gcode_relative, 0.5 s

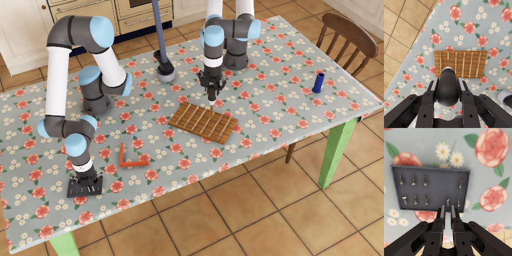R 585 -583 806, 0 0 -100, 27 96 0, 9. L 510 27 1054, 1 0 -100, -79 -62 -1, 36. Camera 1603 -565 2151, -62 28 -73, 42 91 -1

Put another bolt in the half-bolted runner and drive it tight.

T1 G91 G1 X1.4 Y0.0 Z-8.9 A0.0 B0.0 C0.0 S9.7
T2 G91 G1 X0.0 Y0.1 Z0.0 A0.0 B0.0 C0.0 S26.4
